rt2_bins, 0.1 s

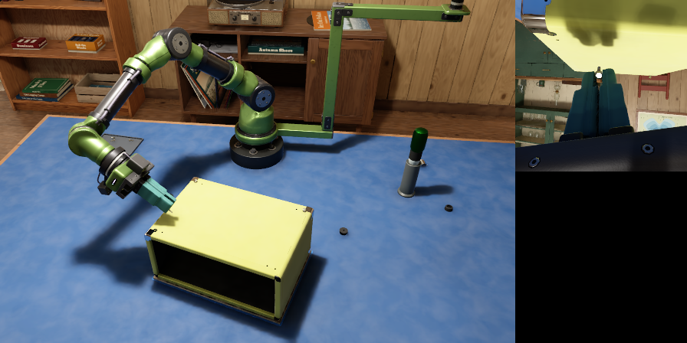R 471 -126 192, 22 81 -54, -97 13 -21, 6. Camera 1140 166 814, -78 -11 -61, -13 99 -1

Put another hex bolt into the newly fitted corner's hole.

0 132 128 128 102 126 140 254
